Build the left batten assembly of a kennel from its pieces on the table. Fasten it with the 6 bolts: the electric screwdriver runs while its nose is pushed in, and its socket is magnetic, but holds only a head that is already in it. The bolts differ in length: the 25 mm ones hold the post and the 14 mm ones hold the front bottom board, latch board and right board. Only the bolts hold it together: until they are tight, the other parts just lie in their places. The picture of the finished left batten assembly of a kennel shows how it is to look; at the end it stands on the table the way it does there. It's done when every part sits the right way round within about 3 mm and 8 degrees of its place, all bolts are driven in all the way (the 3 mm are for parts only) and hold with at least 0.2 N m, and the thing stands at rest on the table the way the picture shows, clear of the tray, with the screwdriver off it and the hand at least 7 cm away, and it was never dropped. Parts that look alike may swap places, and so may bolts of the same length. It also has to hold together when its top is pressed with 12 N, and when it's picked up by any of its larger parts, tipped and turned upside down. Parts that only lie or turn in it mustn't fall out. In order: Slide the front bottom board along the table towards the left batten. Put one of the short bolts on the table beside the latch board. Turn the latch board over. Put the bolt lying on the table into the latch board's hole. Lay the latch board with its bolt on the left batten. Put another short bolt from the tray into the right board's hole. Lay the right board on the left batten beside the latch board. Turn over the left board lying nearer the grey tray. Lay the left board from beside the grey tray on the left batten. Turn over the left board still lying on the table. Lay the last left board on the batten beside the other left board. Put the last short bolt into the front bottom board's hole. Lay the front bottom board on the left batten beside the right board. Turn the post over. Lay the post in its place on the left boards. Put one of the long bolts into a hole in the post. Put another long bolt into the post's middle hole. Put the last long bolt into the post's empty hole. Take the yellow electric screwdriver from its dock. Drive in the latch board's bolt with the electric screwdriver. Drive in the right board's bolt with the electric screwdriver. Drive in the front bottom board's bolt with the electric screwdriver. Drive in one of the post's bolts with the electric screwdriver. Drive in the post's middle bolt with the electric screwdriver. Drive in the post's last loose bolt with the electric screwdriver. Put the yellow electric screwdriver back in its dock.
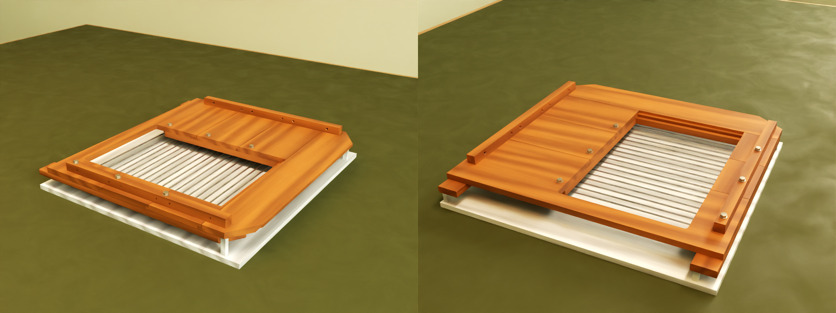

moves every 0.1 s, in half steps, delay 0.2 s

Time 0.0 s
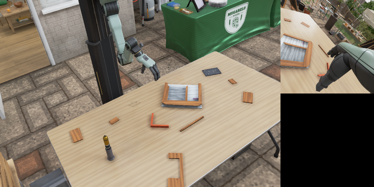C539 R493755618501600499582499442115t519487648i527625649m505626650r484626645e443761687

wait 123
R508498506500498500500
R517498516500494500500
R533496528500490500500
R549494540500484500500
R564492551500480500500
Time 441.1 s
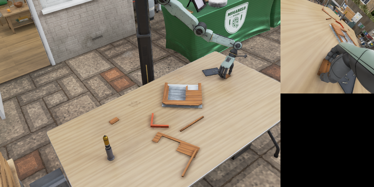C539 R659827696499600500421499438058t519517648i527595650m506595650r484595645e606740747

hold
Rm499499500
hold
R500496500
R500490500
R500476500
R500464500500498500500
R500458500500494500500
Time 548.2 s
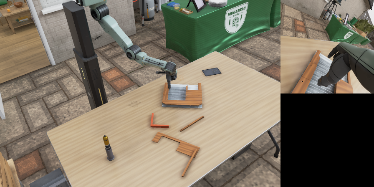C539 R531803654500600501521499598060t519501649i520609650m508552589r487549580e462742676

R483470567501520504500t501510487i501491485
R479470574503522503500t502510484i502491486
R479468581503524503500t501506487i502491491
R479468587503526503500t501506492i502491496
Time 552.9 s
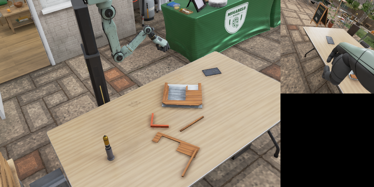C539 R528787753505598517592502461005t522539629i524574631m508553589r487549579e424774726

R502500485 B524499437
R503500489500502500500 B524498435
R501500489500502500500 B525498433
R500500492 B526498434
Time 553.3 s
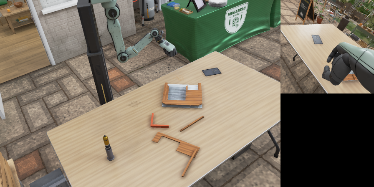C539 R542787727508598516581502442005t522539629i524574631m508553589r487549579e435774723

R499500496 B526498433
R499500498498502501500 B526498432
R499500496 B526498432
R499500498 B525498433
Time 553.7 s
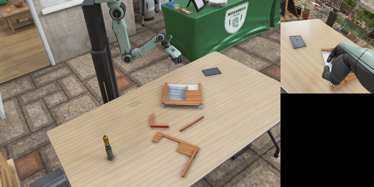C539 R552787698511598513567502426005t522539629i524574631m508553589r487549579e446774718

R500500500 B525498434
R501500504 B524498436
R502500506499498498500 B524498438
R502500508 B523498441
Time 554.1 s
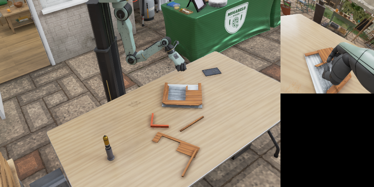C539 R556787669514599510549502413005t522539629i524574631m508553589r487549579e457774711

R504498507500498500500 B522498444
R504498507 B520498446
R505500509500498500500 B519499450
R505500511500496500500 B517499454
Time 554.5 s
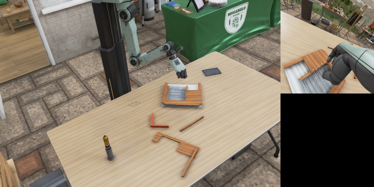C539 R555787647516598508535502406005t522539629i524574631m508553589r487549579e464774702

R508500512500496500500 B516499457
R508500512 B514499461
R510500512500496500500 B513499466
R510500514 B511499471
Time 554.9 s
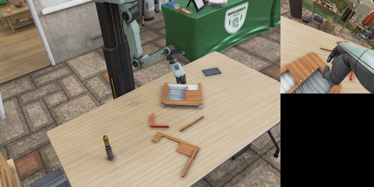C539 R553787629516599506524502403005t522539629i524574631m508553589r487549579e469774695

R513498515500496500500 B508499477
R513498517500494500500 B506499482
R513498517500494500500 B505499487
R513500515500496500500 B503499493
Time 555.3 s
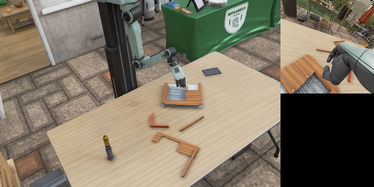C539 R552787620516599505517502402005t522539629i524574631m508553589r487549579e472774691

R514500515500496500500
R513500515500496500500
R507500510
R504500505501498498500
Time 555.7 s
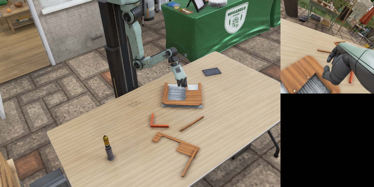C539 R554787621516599505519502402005t522539629i524574631m508553589r487549579e473774689

hold
R500500500500500500500
hold
hold
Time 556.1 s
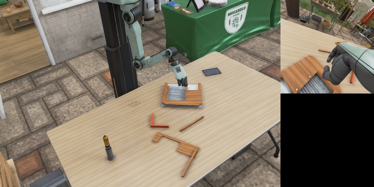C539 R555787622517598505520502402005t522539629i524574631m508553589r487549579e473774689

hold
R502500499
R500500500 B500500500
hold
hold
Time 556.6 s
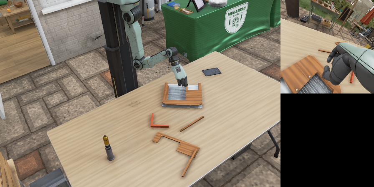C539 R555787622517598505520502402005t522539629i524574631m508553589r487549579e473774689

R500506500
R500520500e500520500
R500534500e502538499
R500542500e502548499
R500550500e502554499
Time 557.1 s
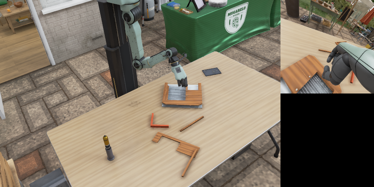C539 R555788622517598505520502402005t522539629i524574631m508553589r487549579e473776690

R500560500e502562499
R500564500e503572497
R500566500e505582496
R500564500e507590494
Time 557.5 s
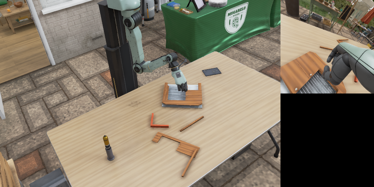C539 R555799622516598505520502402005t522539629i524574631m508553589r487549579e472786690

R498560501e510594493
R498552501e512596490
R498542501e516592489
R498532501e516582489
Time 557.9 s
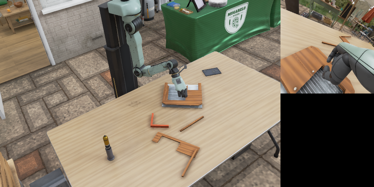C539 R555815622516599506520503402005t522539629i524574631m508553589r487549579e471796691

R498518501e516568489
Re514548490
R501500502
hold
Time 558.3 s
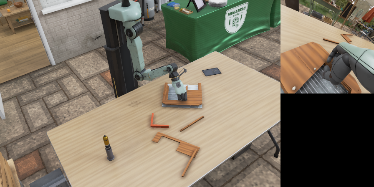C539 R555822622516599505520502402005t522539629i524574631m508553589r487549579e472806690

hold
hold
hold
hold
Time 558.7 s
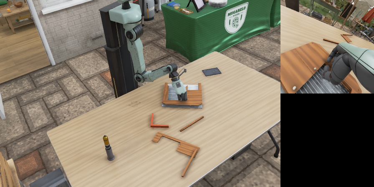C539 R555822622517598505520502402005t522539629i524574631m508553589r487549579e473809690

hold
R504500505500498500500
R508498514500496500500
R519494530500492500500
R531490545500488500500
R541486559500486500500
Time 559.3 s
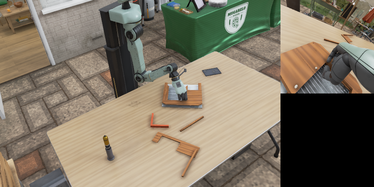C539 R555822623517598505521502402005t522539629i524574631m508553589r487549579e473809690

R547484572500482500500
R551486577502478499500
R553488579502478499500
R554492581502478499500
